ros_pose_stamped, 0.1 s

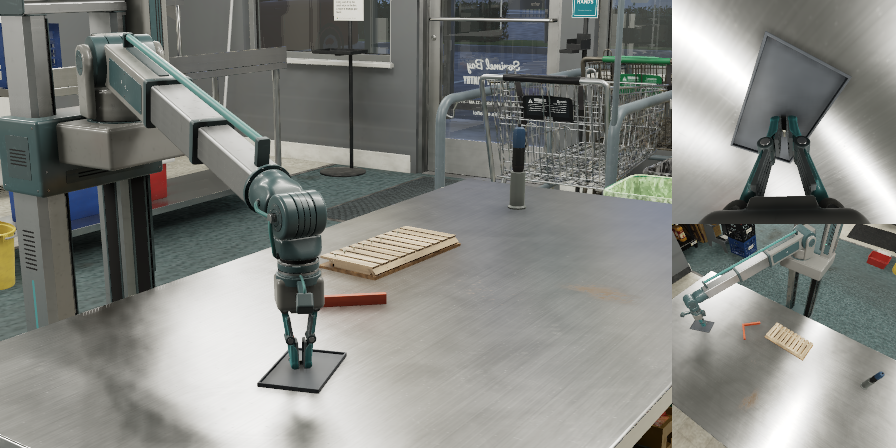R 830 -355 18, 0 0 -100, -69 -72 0, 6. Base. Camera 1687 -1411 578, -58 78 -25, 81 59 -1
pose: {position: {x: 0.8303, y: -0.3545, z: 0.0177}, orientation: {x: 0.928, y: -0.373, z: 0.001, w: 0.001}}
gripper: {position: 0.0064}
base: {forward: 0.0000, left: 0.0000, turn_left: 0.000}

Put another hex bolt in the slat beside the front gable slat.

pose: {position: {x: 0.8303, y: -0.3546, z: 0.0197}, orientation: {x: 0.928, y: -0.373, z: 0.000, w: 0.001}}
gripper: {position: 0.0060}
